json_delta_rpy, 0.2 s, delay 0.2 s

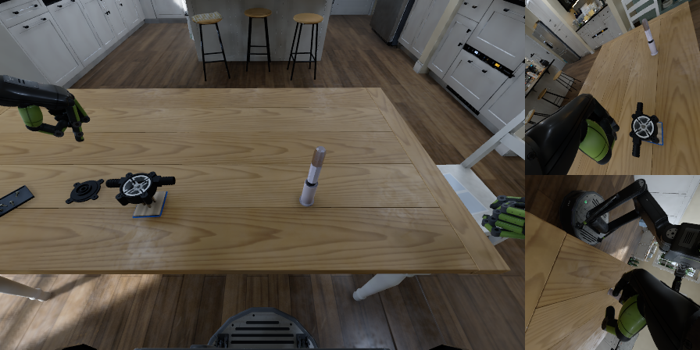R 360 -532 148, 72 44 -54, -65 70 -30, 10, tips 18 29 106, 18 65 108, 6 43 74, -10 41 66, -21 39 59. L 461 401 290, 0 1 -100, -65 76 1, 0, tips 21 -44 80, 17 -48 124, 6 -44 74, -10 -40 66, -22 -39 60. Base. Head 0 50. Camera 98 -5 590, 64 0 -77, 0 -100 0

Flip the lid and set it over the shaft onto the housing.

{"right": {"position": {"x": 0.0, "y": -0.3, "z": -0.2}}, "left": {"position": {"x": 0.1, "y": -0.4, "z": 0.1}}, "base": {"forward": 0.1, "left": 54.9, "turn_left": 0.0}}
